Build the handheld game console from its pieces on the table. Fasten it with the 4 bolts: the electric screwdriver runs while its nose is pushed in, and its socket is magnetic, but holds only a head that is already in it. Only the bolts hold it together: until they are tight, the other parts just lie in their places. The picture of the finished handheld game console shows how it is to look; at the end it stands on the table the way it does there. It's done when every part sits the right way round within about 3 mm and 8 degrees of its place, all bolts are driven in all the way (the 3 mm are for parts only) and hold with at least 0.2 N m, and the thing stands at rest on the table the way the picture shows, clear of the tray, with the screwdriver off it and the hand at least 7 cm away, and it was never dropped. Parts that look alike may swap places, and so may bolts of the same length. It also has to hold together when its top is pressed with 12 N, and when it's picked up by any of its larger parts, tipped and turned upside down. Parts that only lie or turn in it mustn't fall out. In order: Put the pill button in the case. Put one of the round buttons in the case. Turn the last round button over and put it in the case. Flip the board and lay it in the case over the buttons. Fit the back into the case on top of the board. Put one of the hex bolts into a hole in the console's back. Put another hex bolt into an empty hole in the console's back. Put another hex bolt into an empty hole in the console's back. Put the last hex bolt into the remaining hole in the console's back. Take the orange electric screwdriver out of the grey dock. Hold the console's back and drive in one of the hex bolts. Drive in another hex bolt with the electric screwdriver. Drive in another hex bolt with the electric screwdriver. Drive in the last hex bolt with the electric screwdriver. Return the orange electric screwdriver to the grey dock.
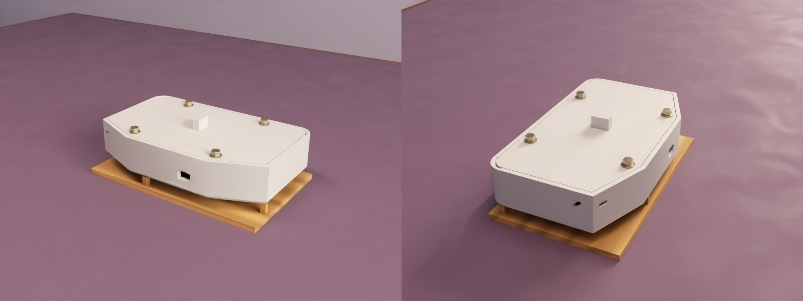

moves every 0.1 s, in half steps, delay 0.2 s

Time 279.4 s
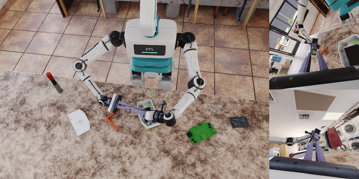C558 R474800401578458455466532412012e383782477 L476800399422542546560570538026e575776428

L491504504
L493504503
hold
L498500501
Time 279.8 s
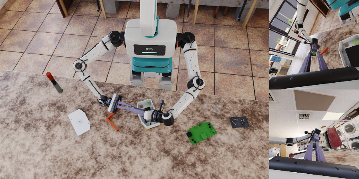C558 R474800401578458455466532412012e383782477 L474801400422542546560570538026e574776428

L500500500500500500494
hold
hold
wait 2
L500500500500500500494
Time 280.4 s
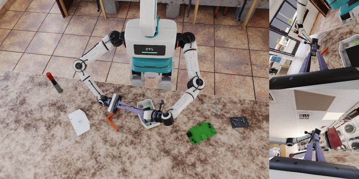C558 R474800401578458455466532412012e383782477 L474801400422542546560570538020e574776428

hold
L500500500500500500494
hold
hold
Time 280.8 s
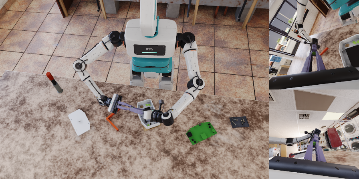C558 R474800401578458455466532412012e383782477 L474801400422542546560570538015e574776428

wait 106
R500500500500500500514 L500500500500500500490
R500500500500500500512
hold
hold
hold
hold
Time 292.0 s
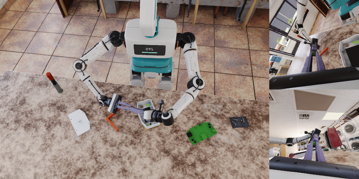C558 R474800401578458455466532412024e383782477 L474801400422542546560570538015e574776428

hold
R496502502 L504498498
R492504506 L509496496
R477508513 L518494492498500496500
R463512520 L527496487496500491500
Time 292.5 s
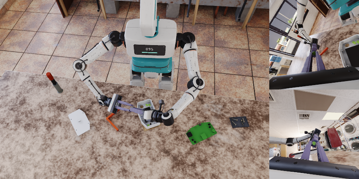C558 R474800402578458455466532412024e383782478 L475800400422542546560570538015e575776428

R443508520 L536506488493498481500
R427496519 L541520490490496474500
R416484515 L540530492487498468500
R412472510e478466532 L538538496487498467500
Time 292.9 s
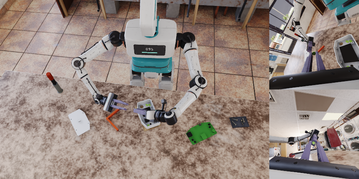C558 R461801406578458454466532412024e379780484 L483802397427554542568564536015e579771428

R415466507 L534542497485496467500
R419466502 L535542499485496467500
R435474502 L533544500486496465500
R456484501 L529546500484496466500
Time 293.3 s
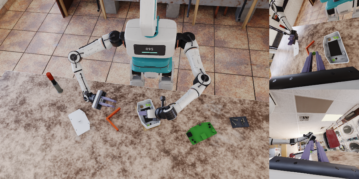C558 R443795408579458454466532412024e374773492 L491811397443575533582548531015e582766428

R478492501 L528548498485496467500
R493496499 L528546498485494467500
L524546500483494468500
R500500500 L522546499483496468500
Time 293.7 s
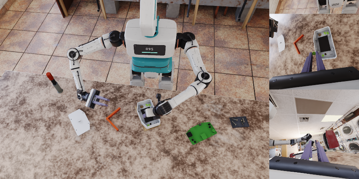C558 R436792408579458455466532412024e373771494 L497821396464591522591529530015e582762427

L521546497483494468500
L520546495483494468500
L514544498484496470500
L512542497486496474500
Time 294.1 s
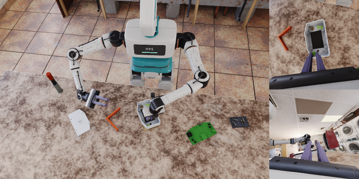C558 R436792408578458455466532412024e373772494 L502832396486599508594510532015e577759426

L510538498490496483500
L506532499494498492500
L503522501498500496500e491500500
L500512500499500498500
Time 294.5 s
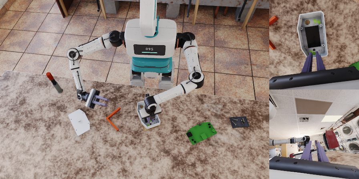C558 R436792408578458455466532412024e373772494 L504840395500600500594500533015e572760426

hold
L501504502
hold
hold
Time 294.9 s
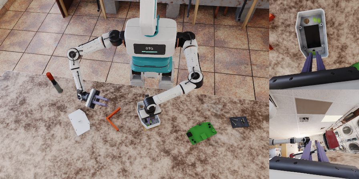C558 R436792408578458455466532412024e374771493 L504842395501600499594499533015e571760426

hold
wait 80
L499506498
L499516498501500497500
L500524500503500496500
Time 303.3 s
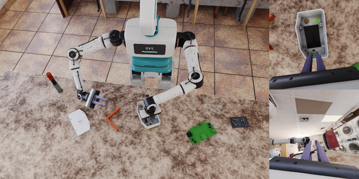C558 R436792408578458455466532412024e374771493 L504842395501600499594499533015e571760426

L500530500502500495500
L499526498
L499518498
L500510500
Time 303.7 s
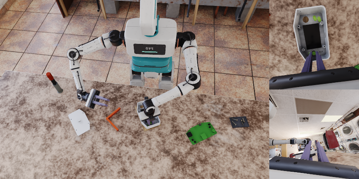C558 R436792408578458455466532412024e374771493 L504848395504600501594495534015e567763426

L500508500
L500506500
L500504500
hold
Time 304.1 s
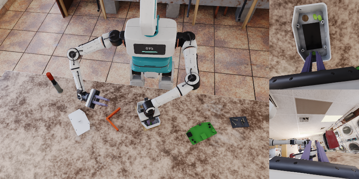C558 R436792408578458455466532412024e374771493 L504850395504600501594496533015e567764426

hold
hold
hold
hold
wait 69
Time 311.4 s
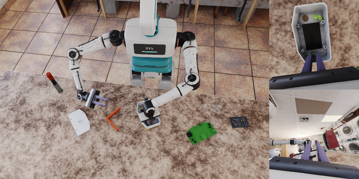C558 R436792408578458455466532412024e374771493 L504850395504600501594496533015e567764426

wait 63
L500500500500500500514
L500500500500500500505
hold
hold
hold
hold
L500500500
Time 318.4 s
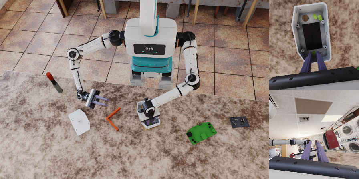C558 R436792408578458455466532412024e374771493 L504850395504600501594496534020e567764426

R500498500497500504500 L500494500
R503496501497500508504 L500484500
R504490500494498516500 L500468500
R510484502492496526500 L502454499500498500510
R514480502490496531500 L510450498500492500500
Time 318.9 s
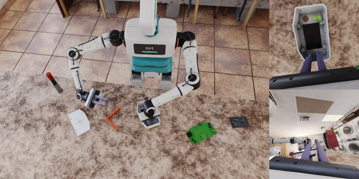C558 R437791408581462456465528411026e373769495 L504847395504600501594496533020e568762426

R518482501488496532500 L522452496499484503528
R520484500488494532500 L539464493499476503500
R522486501488494532500 L550476490498468505518
R527488501488492530500 L557486489498464505500
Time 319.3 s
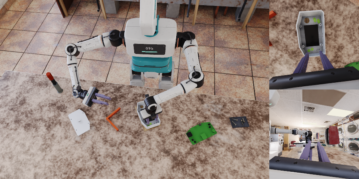C558 R441787408590479462463511408028e371764498 L509837394503600500590497544048e574757426

R527490501486490531500 L563490488498464505518
R527492501486490531500 L565496488500464504500
R529494500488490530500 L564498486500464504519
R529496502487488528500 L564502486500464504500
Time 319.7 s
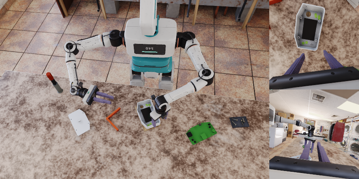C558 R447785408595498469469493405028e371760499 L523834391499600499574502567084e589756429

R529498502485488529500 L565504488500464504517
R529498500485486529500 L565504488500464504500
R529498500487486528500e506476475 L565504488500464504507
R527502501487484528500 L565506488501464506500
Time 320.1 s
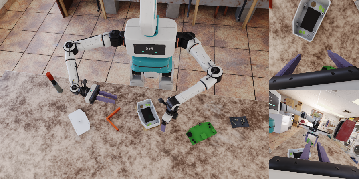C558 R453784409596516478482477404028e372757495 L537835388495600497552505585120e601756433

R528504503486482526500 L564508486501466506500
R527504501488484526500 L564510486501466506500
R525504502489484523500 L562508487501464506500
R519504502491488518500 L563510488503464505500
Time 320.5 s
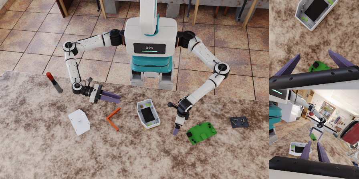C558 R459785409593534487500465406028e374753489 L552836385491600496527506596128e611757439

R512502501494492511500 L562512487503464505500
L562512487501464506500
L562512487501464506500
R500500500500500500500 L562516487503464507500
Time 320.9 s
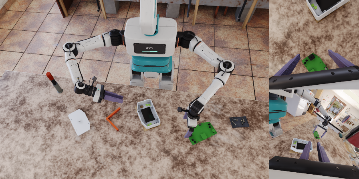C558 R462786409590542492510461408028e375751485 L566839382488599494498506600128e619758445

L560522487503466507500
L555528490503466507500
L547532491503468507500
L533526491502476504500
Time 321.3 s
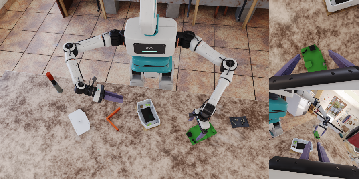C558 R462786409590542492510461408028e375751485 L579844380483598493471502596128e623761450

L520518495501484502500
L508510498501492502500
hold
hold
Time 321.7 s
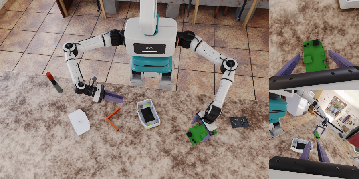C558 R462786409590542492510461408028e375751485 L584848379482598492458499591128e624763451

hold
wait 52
L500506500
L502512499
L502522499
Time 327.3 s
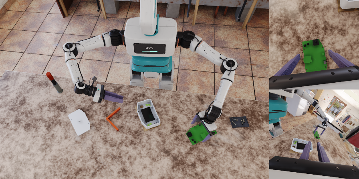C558 R462786409590542492510461408028e375751485 L584848379482598492459500591128e624763451

L500530500
L499528503
L500522500
L502514499
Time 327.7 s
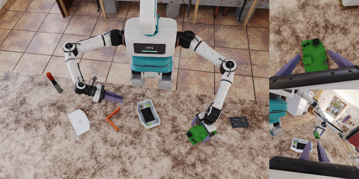C558 R462786409590542492510461408028e375751485 L584854379482598492459499591128e623765451

L500508500
hold
hold
hold
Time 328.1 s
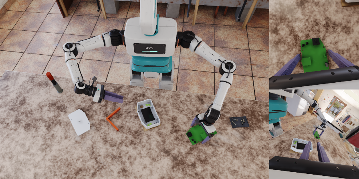C558 R462786409590542492510461408028e375751485 L584856379482598492459500591128e623766450

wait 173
L500500500499500498460
L500500500499500498460
L500500500500500500460
L502500499500500500460
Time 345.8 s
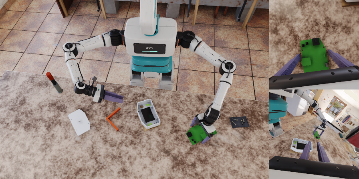C558 R462786409590542492510461408028e375751485 L584856379482598492459500591123e623766450

L501502502500500500490
L500502500500500500490
L500498500500498500490
L502492499
L500478500501500502500
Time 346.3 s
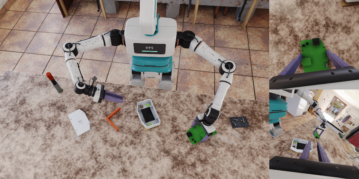C558 R462786409590542492510461408028e375751485 L584856379482598492458500591109e623766450

L494462501500504504500
L484450503501508511500
L472446506502512519500
L460446510501514526500
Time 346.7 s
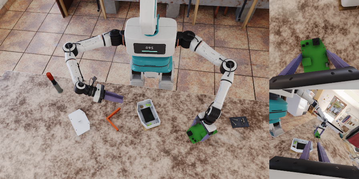C558 R462786409590542492510461408028e375751485 L583849379478597492461498592109e624764452

L451450509500516529500
L442452514499518531500
L438456513498518534500
L436458514497518532500
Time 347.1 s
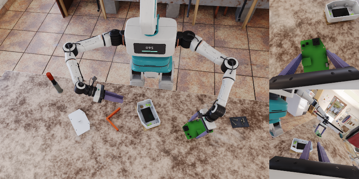C558 R462786409590542492510461408028e375751485 L572837381457590497474491596109e626764453

L436460514497516532500
L434462515497516532500
L434462515495516533500
L434462515494514534500e496512497
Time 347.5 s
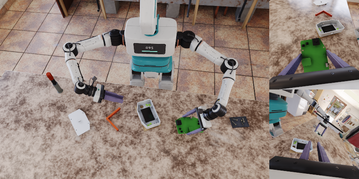C558 R462786409590542492510461408028e375751485 L557828385436577502489489599109e626766454

L436462514494514534500
L436462514494512534500
L434464515494512534500
L434466515491512533500
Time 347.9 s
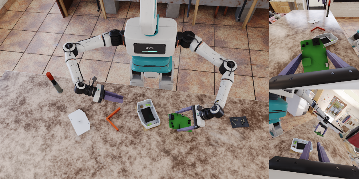C558 R462786409590542492510461408028e375751485 L543820388419558506502493600109e625770453

L435466512491510533500
L436466514492510535500
L437464516492510535500
L439464515492508535500
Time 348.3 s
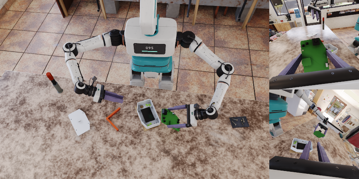C558 R462786409590542492510461408028e375751485 L528812391407536511512501599109e621777452

L439464515490506536500
L439466515490506536500e473534495
L437466516489504534500
L439466515489504534500
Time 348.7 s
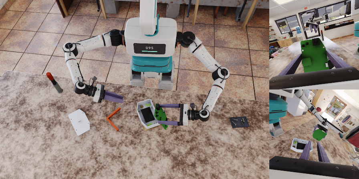C558 R462786409590542492510461408028e375751485 L514804395402511514516512598109e616785451

L439464515490504536500
L441466514492502535500
L441468514492500535500
R497500495 L440466513490500536500
